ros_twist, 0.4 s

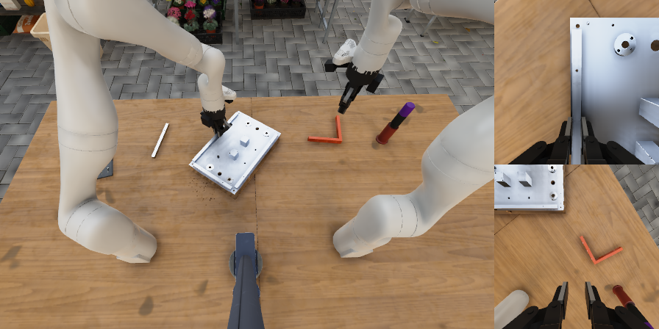R 410 -309 267, 0 0 -100, 81 -59 0, 25. L 467 94 75, 0 0 -100, -58 -81 0, 11. Camera -94 -2 808, 49 -1 -87, -2 -100 0

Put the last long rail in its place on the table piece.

right_twist: {linear: {x: 0.000, y: 0.000, z: 0.000}, angular: {x: 0.00, y: 0.00, z: 0.00}}
right_gripper: {position: 0.025}
left_twist: {linear: {x: 0.000, y: -0.002, z: -0.003}, angular: {x: 0.00, y: -0.01, z: 0.00}}
left_gripper: {position: 0.025}
